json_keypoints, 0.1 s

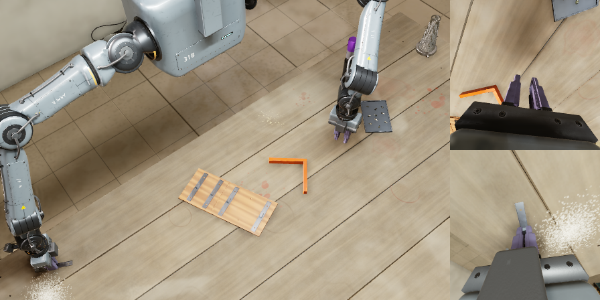R 131 -704 17, 0 0 -100, 90 -43 0, 7. L 381 299 103, 0 0 -100, 91 41 0, 22. Base. Camera 1068 -576 1563, -50 30 -81, 59 80 -7
{"right": {"points": [131.3, -703.5, 137.1, 119.3, -698.0, 17.1, 143.5, -709.6, 17.2]}, "left": {"points": [380.3, 299.5, 222.8, 399.7, 307.8, 102.8, 361.5, 290.8, 102.7]}, "base": [0.0, 0.0, 0.000]}

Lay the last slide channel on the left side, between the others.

{"right": {"points": [131.2, -703.4, 140.6, 122.4, -699.5, 20.6, 140.4, -708.1, 20.7]}, "left": {"points": [380.4, 299.6, 222.8, 399.7, 307.8, 102.8, 361.5, 290.8, 102.8]}, "base": [-0.2, 0.2, 0.000]}
